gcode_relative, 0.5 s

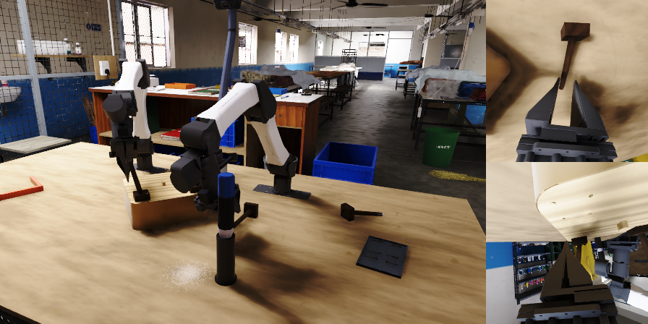R 409 -73 869, 51 54 -67, -72 69 0, 0. L 366 253 818, -24 21 -95, 17 97 17, 26. Camera 1135 604 1220, -88 -37 -30, -39 92 2

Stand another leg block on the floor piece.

T1 G91 G1 X0.2 Y0.0 Z0.3
T2 G91 G1 X-1.3 Y0.1 Z-3.9 A0.6 B1.8 C-0.3 S25.7
